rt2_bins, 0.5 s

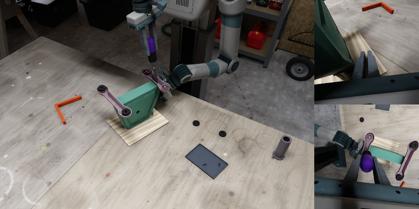R 470 93 352, -7 13 -99, 98 -20 -9, 33. L 486 27 22, 63 -54 -56, -66 -75 0, 8. Base. Camera 1257 616 976, -61 -38 -70, -53 85 0

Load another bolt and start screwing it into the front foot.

0 128 128 129 128 128 128 253 128 128 128 128 128 128 237 128 128 128
